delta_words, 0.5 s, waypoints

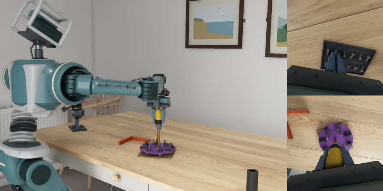R 76 377 1697, 0 100 0, 95 -1 -33, 36. L -430 528 2156, 0 100 0, -35 0 94, 4. Base. Camera 543, 0 14 99, 100 0 0

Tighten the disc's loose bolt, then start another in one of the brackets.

R left 1 up 1 tipaway 0 close 36 L right 1 down 1 close 4 B500500500
